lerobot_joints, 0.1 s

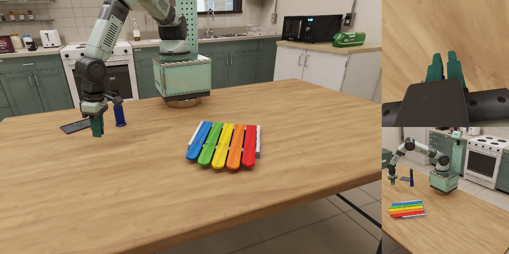R joints 32 58 -19 92 20 30 53, 363 -424 71, -4 -10 -99, -92 38 0, 11. Camera 1168 -337 431, -86 28 -43, 32 95 -4
{"j1.pos": 32.0, "j2.pos": 58.3, "j3.pos": -18.9, "j4.pos": 92.4, "j5.pos": 20.3, "j6.pos": 30.3, "j7.pos": 53.1, "grip.pos": 12}

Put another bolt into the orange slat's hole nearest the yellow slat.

{"j1.pos": 32.8, "j2.pos": 58.8, "j3.pos": -22.2, "j4.pos": 93.1, "j5.pos": 22.2, "j6.pos": 29.9, "j7.pos": 57.4, "grip.pos": 12}
